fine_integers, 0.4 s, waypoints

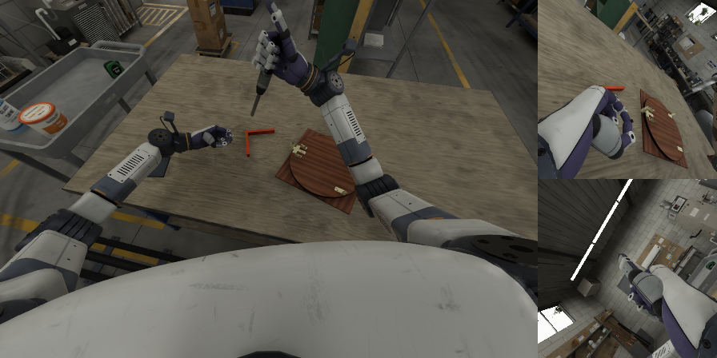R 530 -36 423, -53 76 38, 84 43 33, 0, tips 68 94 80, 22 37 68, 6 32 60, -11 29 57, -27 37 69. L 562 64 114, -39 -89 -22, -91 35 20, 0, tips 18 -40 106, 19 -53 108, 7 -44 66, -10 -42 59, -22 -41 53. Base. Camera 117 -9 607, 49 -6 -87, -13 -99 0
52996,-3567,42341,-3744,-12046,-11554,0,6795,9374,7952,2150,3717,6780,551,3172,5996,-1144,2902,5739,-2729,3698,6873,56218,6354,11429,11598,-14352,6784,0,1773,-3999,10618,1895,-5259,10801,654,-4427,6564,-963,-4190,5882,-2171,-4052,5311,0,0,0

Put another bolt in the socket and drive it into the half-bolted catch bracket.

52884,-3526,42481,-3744,-12095,-11555,0,6376,9602,7974,2169,3842,6372,562,3598,5713,-1194,3136,5292,-2750,3809,6611,56249,1736,11948,9950,-13530,7012,0,1769,-4208,10460,1889,-5009,10569,652,-4431,6559,-970,-4126,5947,-2146,-4053,5339,11,31,0
